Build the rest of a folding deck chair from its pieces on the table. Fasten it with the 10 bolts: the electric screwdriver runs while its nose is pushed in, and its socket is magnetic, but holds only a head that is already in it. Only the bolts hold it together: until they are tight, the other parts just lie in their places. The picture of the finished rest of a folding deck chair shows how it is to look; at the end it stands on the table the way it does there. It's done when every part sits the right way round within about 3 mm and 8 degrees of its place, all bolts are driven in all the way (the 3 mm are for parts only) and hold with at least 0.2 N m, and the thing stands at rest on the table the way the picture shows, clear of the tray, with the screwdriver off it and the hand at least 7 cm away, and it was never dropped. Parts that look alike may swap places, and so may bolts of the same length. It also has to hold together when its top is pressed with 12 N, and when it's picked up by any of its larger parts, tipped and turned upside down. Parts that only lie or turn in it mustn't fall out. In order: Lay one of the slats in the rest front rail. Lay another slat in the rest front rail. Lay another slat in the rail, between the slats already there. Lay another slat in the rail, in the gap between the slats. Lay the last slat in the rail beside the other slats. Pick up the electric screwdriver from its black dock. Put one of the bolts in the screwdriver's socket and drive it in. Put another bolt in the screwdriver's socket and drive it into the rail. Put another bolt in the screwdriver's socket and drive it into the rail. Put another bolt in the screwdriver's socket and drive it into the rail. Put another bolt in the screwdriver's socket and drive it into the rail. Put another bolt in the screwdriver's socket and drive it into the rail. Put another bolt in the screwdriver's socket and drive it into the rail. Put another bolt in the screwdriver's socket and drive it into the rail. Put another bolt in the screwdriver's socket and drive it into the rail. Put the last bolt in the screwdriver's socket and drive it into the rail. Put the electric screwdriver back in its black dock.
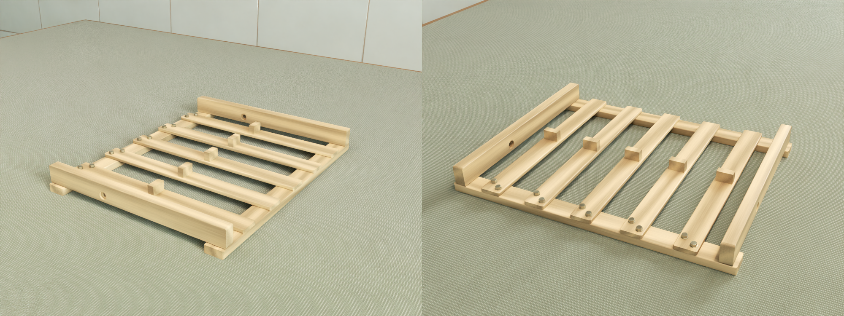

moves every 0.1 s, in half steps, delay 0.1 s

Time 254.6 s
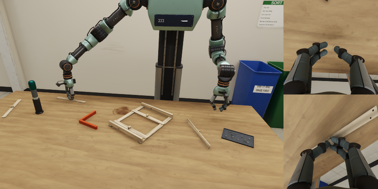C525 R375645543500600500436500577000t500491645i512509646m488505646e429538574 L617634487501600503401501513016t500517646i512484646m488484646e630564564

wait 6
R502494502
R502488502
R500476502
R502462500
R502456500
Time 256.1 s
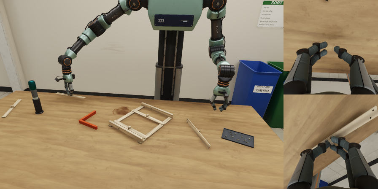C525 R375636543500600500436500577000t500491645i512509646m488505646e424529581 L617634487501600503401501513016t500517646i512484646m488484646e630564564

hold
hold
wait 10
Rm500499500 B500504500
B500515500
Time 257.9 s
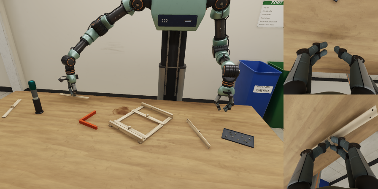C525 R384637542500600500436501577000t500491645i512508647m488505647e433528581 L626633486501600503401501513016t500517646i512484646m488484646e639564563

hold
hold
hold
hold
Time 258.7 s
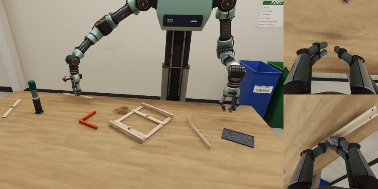C525 R388636541500600500436500577000t500491645i512508647m488505647e437528580 L630634485501600503401501513016t500517646i512484646m488484646e643564562

hold
hold
hold
Ri500494497
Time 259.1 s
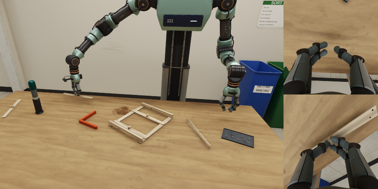C525 R388636541500600500436500577000t500491645i512508647m488505647e438528580 L630633485501600503401501513016t500517646i512484646m488484646e643564562

hold
hold
hold
hold
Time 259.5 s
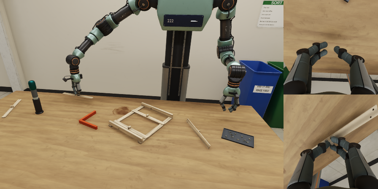C525 R389636541500600500436500577000t500491645i512508646m488505647e438528580 L630634485501600503401501513016t500517646i512484646m488484646e643564562

hold
hold
hold
hold
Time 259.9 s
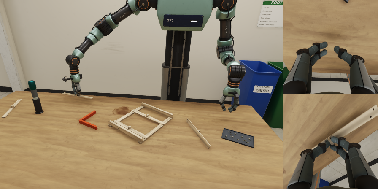C525 R389636541500600500436500577000t500491645i512508646m488505647e438528580 L630634485501600503401501513016t500517646i512484646m488484646e643564562

hold
Ri500494498
hold
hold
hold
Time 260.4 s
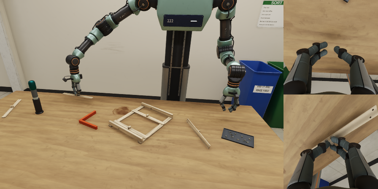C525 R389636541500600500436500577000t500491645i512508646m488505647e438528580 L630634485501600503401501513016t500517646i512484646m488484646e643564562

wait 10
R508496497t500504499i500495498m500500499
R517496491500502500500t500503499m500501500
R531496479t500502499i500496498
R548496468500504500500
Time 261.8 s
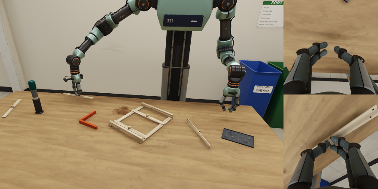C525 R390636540500600500436500577000t500491645i512508647m488505646e437528580 L630634485501600503401501513016t500517646i512484646m488484646e643564562

R565496453500506500500i500497499
R578496445500508500500
R587496438500510500500t500502499
R591496437500510500500
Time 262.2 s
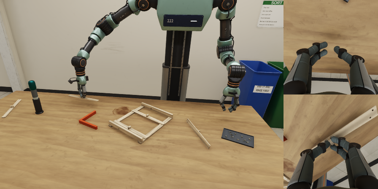C525 R402636531500600500439500579000t500491645i512509647m488506647e438528582 L630634485501600503401501513016t500517646i512484646m488484646e643564562

R589496437500508500500
R591496437500508498500
R586496440500508498500
R587498438500510500500
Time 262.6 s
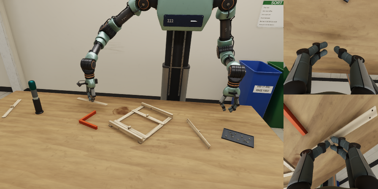C525 R422635517500600500445500584000t500490645i512509647m488506647e443535582 L630634485501600503401501513016t500517646i512484646m488484646e643564562

R587498438500510500500
R589498437500508500500
R588496440502508500500
R588496440502508500500
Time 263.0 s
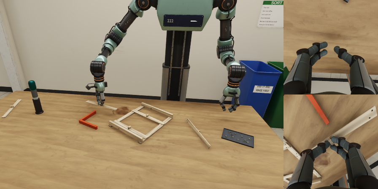C525 R440635504500600500450500587000t500490645i512509647m488506647e453547577 L630634485501600503401501513016t500517646i512484646m488484646e643564562

R587496438500508500500
R587496438500510500500
R586496440500510500500
R586496440500508500500
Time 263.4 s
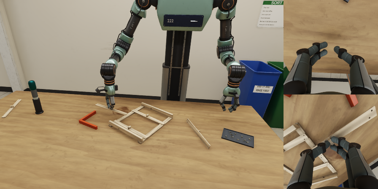C525 R455635492500600501456499590000t500490645i512509647m488506647e468559568 L630634485501600503401501513016t500517646i512484646m488484646e643564562

R588498440500508500500
R586498440500508500500
R584498442500508500500
R586500440500508500500
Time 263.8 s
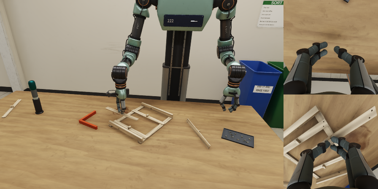C525 R475635478500600501462499592000t500490645i512509647m488506647e485566557 L630634485501600503401501513016t500517646i512484646m488484646e643564562

R580506445500508500500
R569514453500508500500
R555520463500506500500
R536522474500504500500
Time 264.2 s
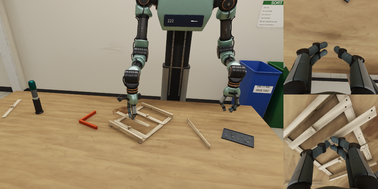C525 R490637467500600501467499594000t500491645i512509647m488506647e499567545 L631634485501600503401501513016t500517646i512484646m488484646e643564563

R520520487
R508514497
R502510502
hold
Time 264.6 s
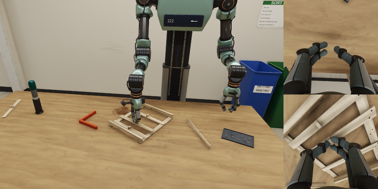C525 R494641464500600502468499595000t500491645i512509647m488506647e503566540 L631634485501600503401501513016t500517646i512484646m488484646e643564563

hold
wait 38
Rt500501500
hold
hold
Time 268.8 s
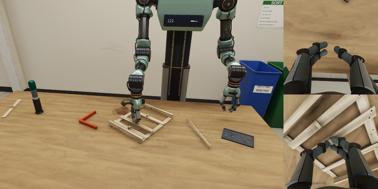C525 R494641464500600501468499595000t500490645i512509647m488506647e503566540 L631634485501600503401501513016t500517646i512484646m488484646e643564563

Rt500502499
hold
hold
hold
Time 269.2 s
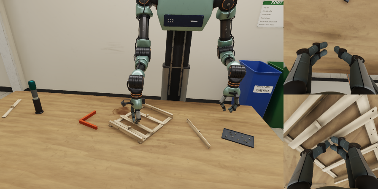C525 R494641464500600501468499595000t500490645i512509647m488506647e503566540 L631634485501600503401501513016t500517646i512484646m488484646e643564563

hold
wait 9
R500500502502500498500
R502502502504498497500
R502502502502498498500
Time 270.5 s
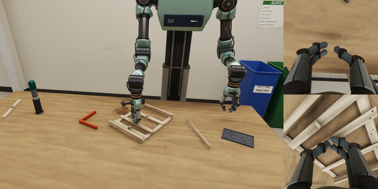C525 R494641464501600502468498595000t500490645i512509647m488506647e503566540 L631634485501600503401501513016t500517646i512484646m488484646e643564563

R502504502
R500504502
R500504502
R500502500
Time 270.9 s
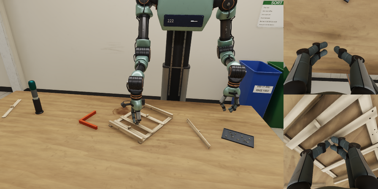C525 R495642464502600503467498595000t500490645i512509647m488506647e503565539 L631634485501600503401501513016t500517646i512484646m488484646e643564563

R500502500
hold
R502500502
hold
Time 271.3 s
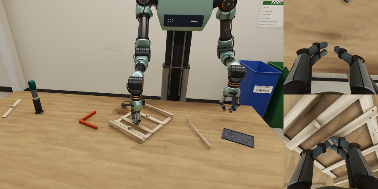C525 R495643464502600503468498595000t500490645i512509647m488506647e503565539 L631634485501600503401501513016t500517646i512484646m488484646e643564563

R501500504
R498500502
hold
R498500500m500499499
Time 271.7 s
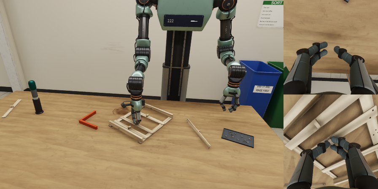C525 R495643464502600503468498595000t500490645i512509647m488506647e503565539 L631634485501600503401501513016t500517646i512484646m488484646e643564563

R500498500
hold
R502500502
hold
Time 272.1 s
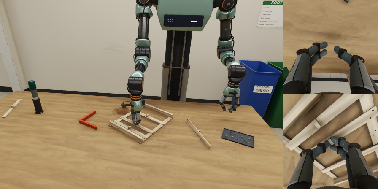C525 R495643464502600503467498595000t500490645i512509647m488505646e503565539 L631634485501600503401501513016t500517646i512484646m488484646e643564563

R500500502
Ri500499500
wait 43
Rt500499500i500501500
Rt500498500i500502500m500502500
Rt500496500i500504500m500504500
Rt500495500i500505500m500505500
Rm500504500
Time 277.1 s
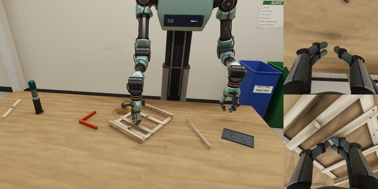C525 R495643464502600503467498595003t500489645i512510646m488507646e503565539 L631634485501600503401501513016t500517646i512484646m488484646e643564563

Rt500496500i500504500
Rt500496500m500503500
Rt500495501i500503501m500505501
R498498502t500495501
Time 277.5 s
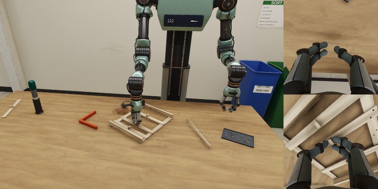C525 R495643464502600503467498595011t500484644i512514646m488511646e503565539 L631634485501600503401501513016t500517646i512484646m488484646e643564563

R498490502t500495502m500504501
R500482502i500502500
R500472500t500501500
R500462502t500503500
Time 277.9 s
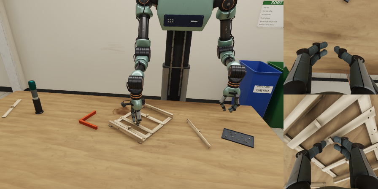C525 R495642464502600503467498595019t500480646i512515647m488515647e503565539 L631634485501600503401501513016t500517646i512484646m488484646e643564563

R500460502t500503499
R500466502
R500478502
hold
